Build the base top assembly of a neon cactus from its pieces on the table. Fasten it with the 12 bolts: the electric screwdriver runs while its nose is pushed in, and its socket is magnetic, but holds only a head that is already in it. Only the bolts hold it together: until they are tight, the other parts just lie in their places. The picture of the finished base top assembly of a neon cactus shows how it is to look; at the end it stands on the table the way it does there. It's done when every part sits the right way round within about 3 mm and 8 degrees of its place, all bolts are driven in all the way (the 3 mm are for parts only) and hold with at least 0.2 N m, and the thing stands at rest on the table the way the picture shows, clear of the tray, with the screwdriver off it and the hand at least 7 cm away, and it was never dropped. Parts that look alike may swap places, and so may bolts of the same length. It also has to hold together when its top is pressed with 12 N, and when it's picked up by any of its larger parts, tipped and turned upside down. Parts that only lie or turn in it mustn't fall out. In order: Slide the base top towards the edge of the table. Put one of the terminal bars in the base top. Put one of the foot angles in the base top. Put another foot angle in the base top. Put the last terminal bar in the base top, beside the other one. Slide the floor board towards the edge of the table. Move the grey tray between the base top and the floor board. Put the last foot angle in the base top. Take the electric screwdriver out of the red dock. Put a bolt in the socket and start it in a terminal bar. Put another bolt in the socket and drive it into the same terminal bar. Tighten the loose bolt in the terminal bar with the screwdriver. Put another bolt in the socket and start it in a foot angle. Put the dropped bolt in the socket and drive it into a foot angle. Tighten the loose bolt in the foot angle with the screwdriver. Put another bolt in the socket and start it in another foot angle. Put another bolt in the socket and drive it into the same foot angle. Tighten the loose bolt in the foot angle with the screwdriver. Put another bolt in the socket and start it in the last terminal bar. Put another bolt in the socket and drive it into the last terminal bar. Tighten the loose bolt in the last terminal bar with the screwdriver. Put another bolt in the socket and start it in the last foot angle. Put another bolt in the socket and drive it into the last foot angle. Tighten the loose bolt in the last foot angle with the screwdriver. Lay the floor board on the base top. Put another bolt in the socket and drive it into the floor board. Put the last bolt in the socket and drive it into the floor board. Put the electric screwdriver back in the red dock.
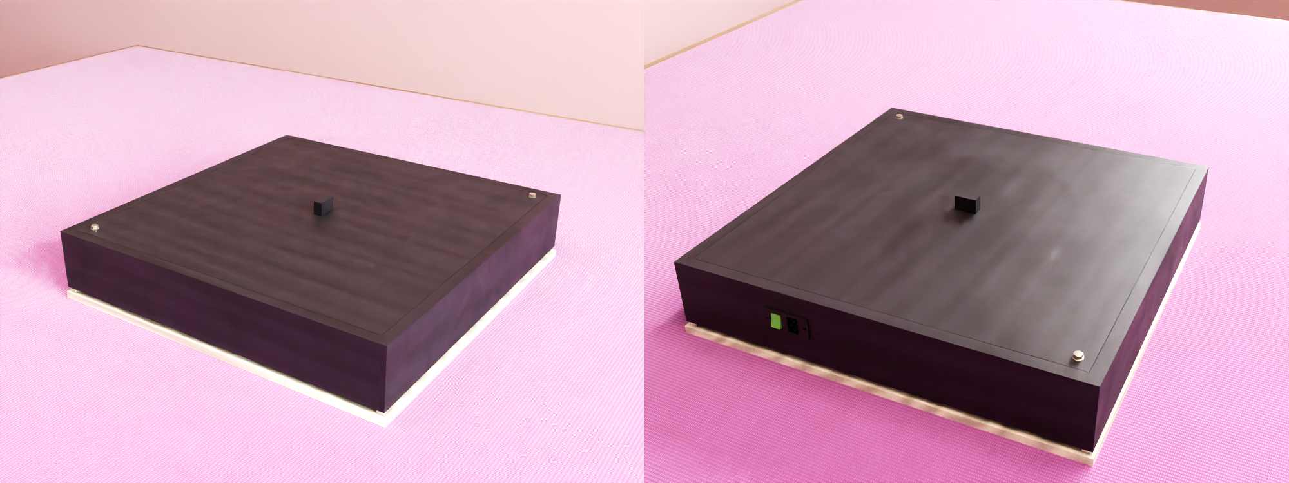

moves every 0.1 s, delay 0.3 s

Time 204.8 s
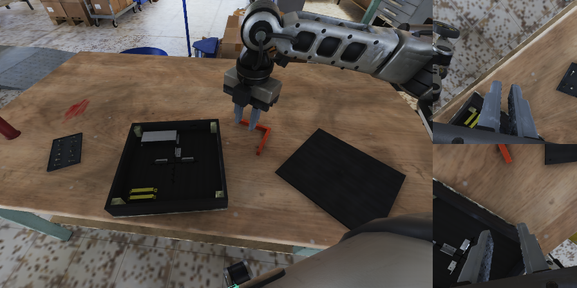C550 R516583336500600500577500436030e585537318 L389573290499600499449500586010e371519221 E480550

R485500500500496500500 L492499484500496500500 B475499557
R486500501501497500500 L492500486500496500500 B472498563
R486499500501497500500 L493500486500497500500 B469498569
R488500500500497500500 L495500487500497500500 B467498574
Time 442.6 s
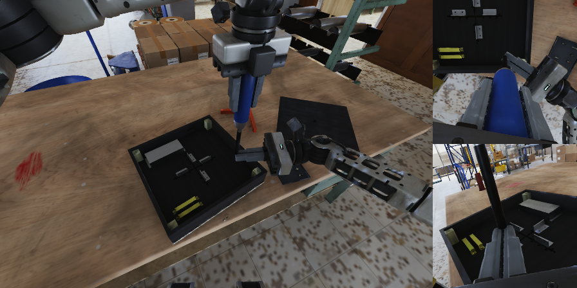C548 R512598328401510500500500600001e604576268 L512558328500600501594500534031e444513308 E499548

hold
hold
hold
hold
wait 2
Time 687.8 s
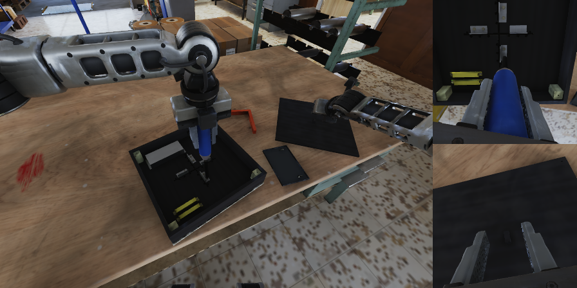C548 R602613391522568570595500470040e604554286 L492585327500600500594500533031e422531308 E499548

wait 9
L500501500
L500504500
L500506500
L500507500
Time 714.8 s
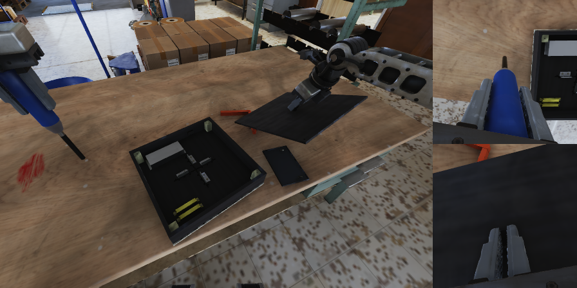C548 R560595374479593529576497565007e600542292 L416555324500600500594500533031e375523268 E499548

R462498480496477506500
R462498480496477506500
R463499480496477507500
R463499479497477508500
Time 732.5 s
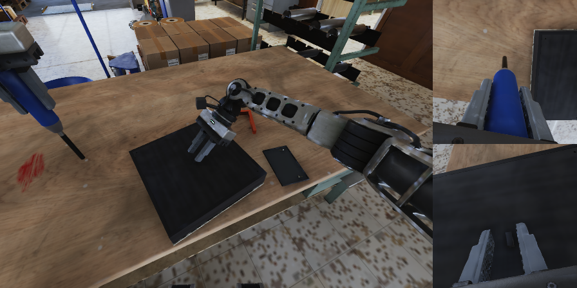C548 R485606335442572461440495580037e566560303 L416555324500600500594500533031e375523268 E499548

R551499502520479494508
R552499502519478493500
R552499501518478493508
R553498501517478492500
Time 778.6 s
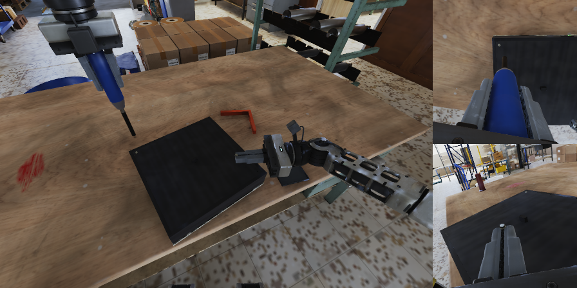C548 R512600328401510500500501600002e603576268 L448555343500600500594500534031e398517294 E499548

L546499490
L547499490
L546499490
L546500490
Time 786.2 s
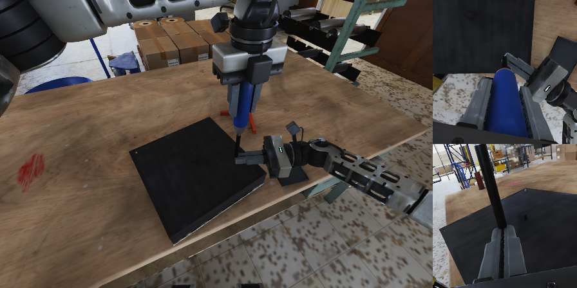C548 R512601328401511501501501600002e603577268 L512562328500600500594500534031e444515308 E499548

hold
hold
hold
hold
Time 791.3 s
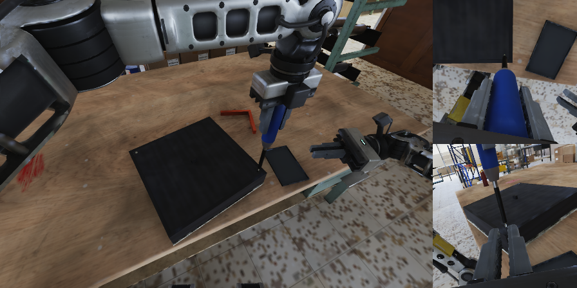C548 R562595328401510500500500600010e615564260 L530573326500600500594500533031e460521307 E499548

hold
hold
hold
hold
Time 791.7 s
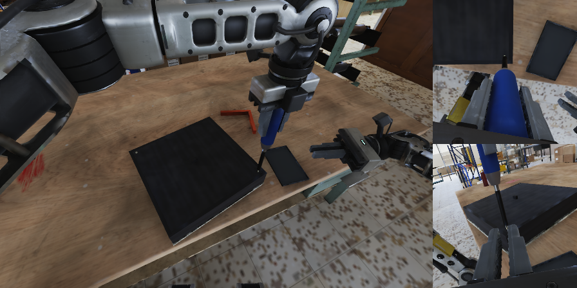C548 R562595328401510500500500600010e615564261 L530574326500600500594500534031e460521307 E499548

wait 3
L499502500
L499500500
L499498500
L499497500
hold
hold
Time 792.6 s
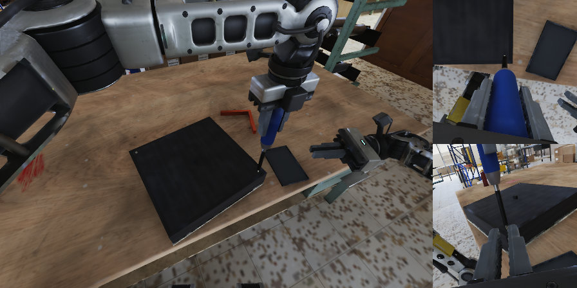C548 R562595328401510500500500600010e615564260 L529574326500600500594500534031e460521307 E499548

L500500500
L500503501
L500504500
L500503500
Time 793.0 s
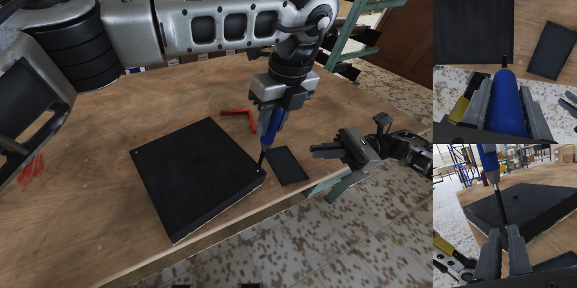C548 R562595328401510500500500600010e615564260 L529574326500600500594500534031e460521307 E499548

hold
hold
hold
hold
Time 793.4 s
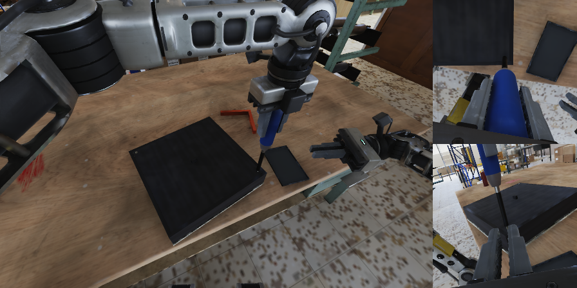C548 R562595328401510500500500600010e615564260 L529575326500600500594500534031e460522307 E499548

hold
L500500499
L500503500
L500505500
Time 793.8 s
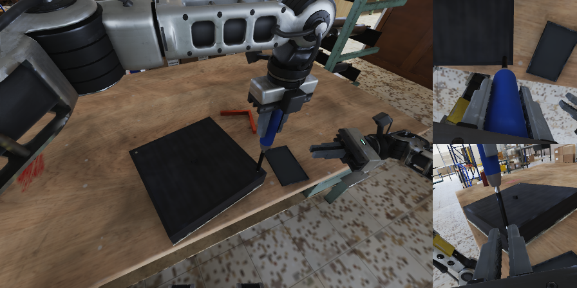C548 R562595328401510500500500600010e615564260 L529575326500600500594500534031e459522307 E499548

L500506500
L500506499
hold
L500504500
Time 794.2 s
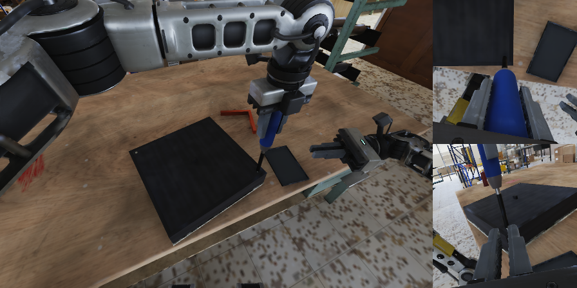C548 R562595328401510500500500600010e615564261 L529577327500600500594500534031e460522308 E499548

hold
hold
hold
R500500500 L500505500
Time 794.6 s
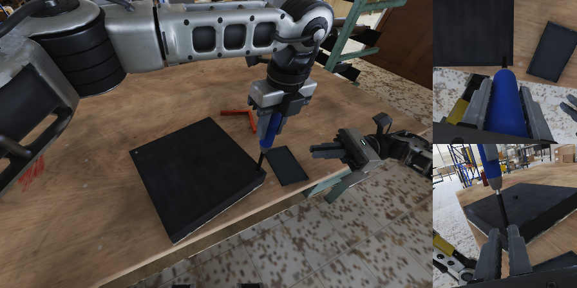C548 R562595328401510500500500600010e615564261 L529577327500600500594500534031e460523308 E499548

L500506500
hold
hold
hold
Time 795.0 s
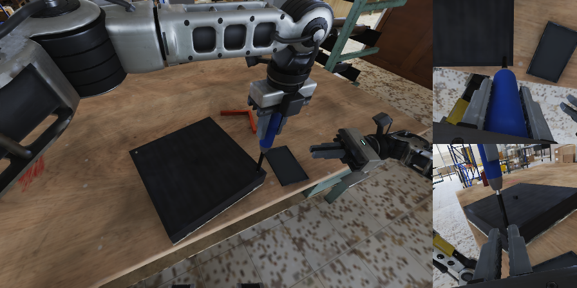C548 R562595328401510500500500600010e615564261 L529577327500600500594500534031e460523308 E499548

hold
L499505499
hold
L500505500
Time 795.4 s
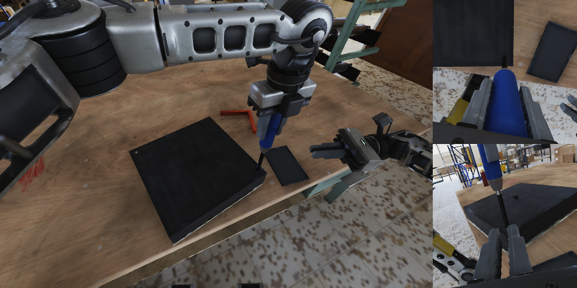C548 R562595328401510500500500600010e615564260 L529577327500600500594500534031e460523308 E499548

L500505500
hold
L500506500
hold
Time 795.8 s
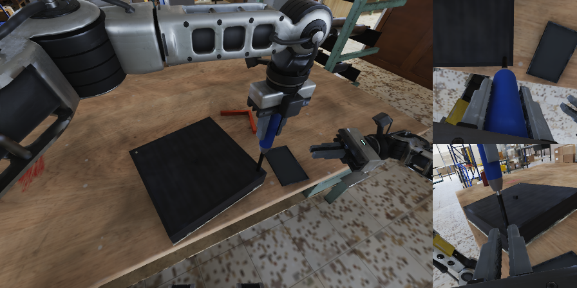C548 R562595328401510500500500600010e615564260 L529577327500600500594500534031e460523308 E499548

hold
hold
hold
hold
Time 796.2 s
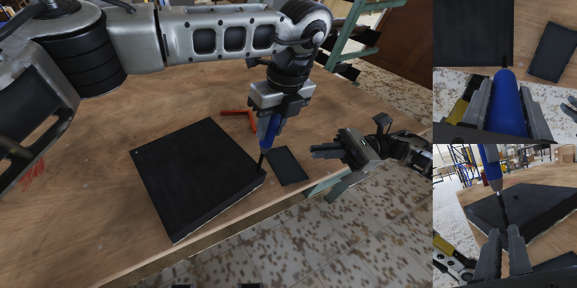C548 R562595328401510500500500600010e615564261 L529577327500600500594500534031e460523308 E499548

hold
hold
L499506500
hold
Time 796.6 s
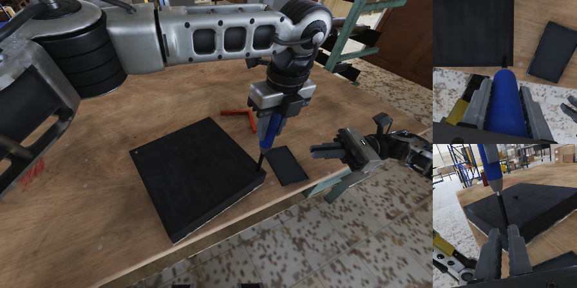C548 R562595328401510500500500600010e615564260 L529578327500600500594500534031e460523308 E499548

hold
hold
L500506500
hold
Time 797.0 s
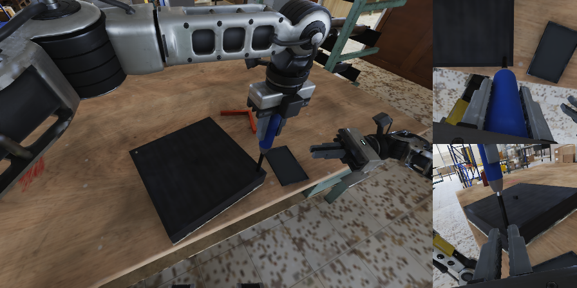C548 R562595328401510500500500600010e615564261 L529578327500600500594500534031e459523308 E499548

hold
hold
L500506500
hold
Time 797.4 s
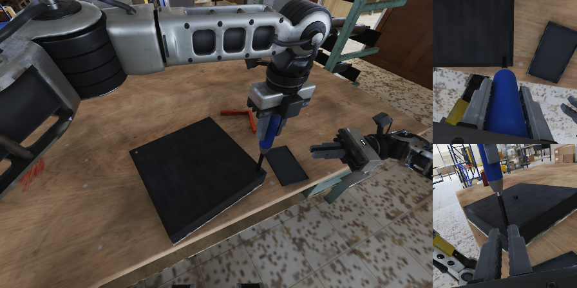C548 R562595328401510500500500600010e615564261 L529578327500600500594500534031e460523308 E499548

hold
hold
L499506500
hold
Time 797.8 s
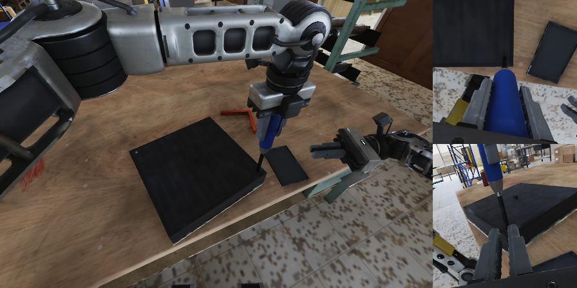C548 R562595328401510500500500600010e615564261 L529578327500600500594500534031e460523308 E499548

L500506500
hold
hold
hold
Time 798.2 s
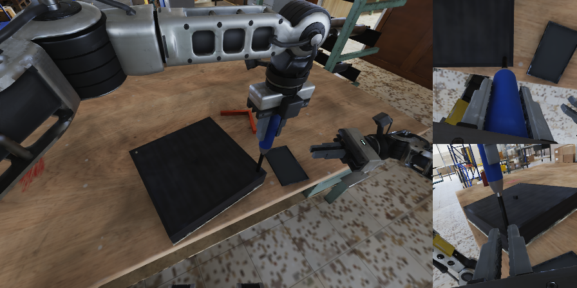C548 R562595328401510500500500600010e615564261 L529578327500600500594500534031e460523308 E499548

L499506500
hold
hold
L500506500
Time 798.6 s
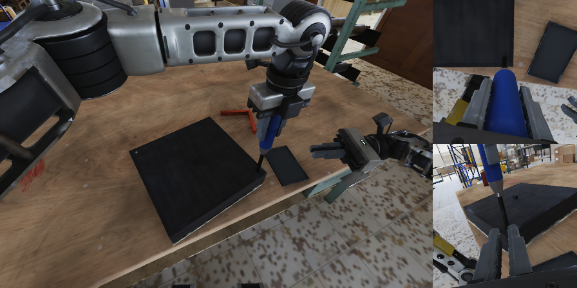C548 R562595328401510500500500600010e615564261 L529578327500600500594500535031e460523308 E499548

hold
L500507500
hold
hold
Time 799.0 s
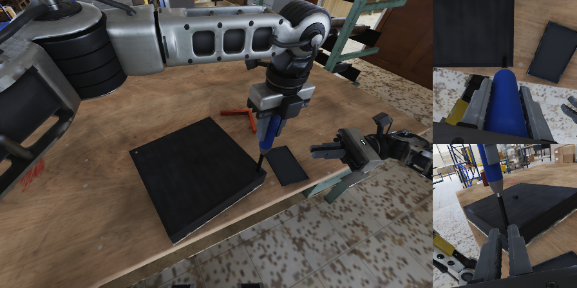C548 R562595328401510500500500600010e615564261 L529578327500600500594500534031e460523308 E499548

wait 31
L499506500
L500503500
L500497500
L500487500
L499476500
L498463500
L493463499500499500500
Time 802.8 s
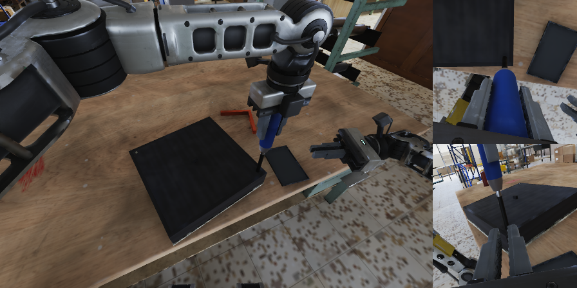C548 R562595328401510500500500600010e615564260 L529576326500600500594500534031e460522307 E499548

L484469496500498500500
L471480494500496500500
L460491492500494501500
L454498491500493501500
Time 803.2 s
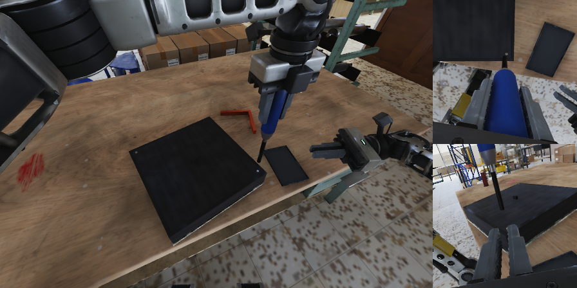C548 R562595328401510500500500600010e615564260 L524561325500600500593500536031e457515307 E499548

L453501490500493500500
L453501489499493500500
L453500489499493500500e453499492
L452499489499493500500
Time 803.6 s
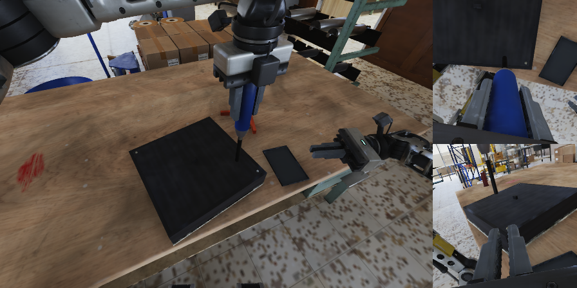C548 R562595328401510500500500600010e615564260 L508560323500600501590500544031e437514308 E499548

L451499489500492500500
L451499489500492501500
L451499489500493501500
L451499489499493500500
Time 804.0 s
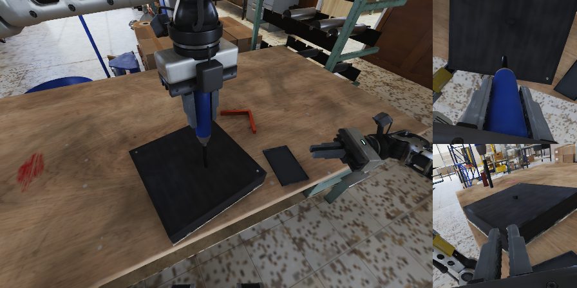C548 R562595328401510500500500600010e615564260 L487560318500600500585500553031e417514304 E499548

L451500489499493500500
L451501490500493500500e460504469
L452501490500493501500
L452500489500493501500
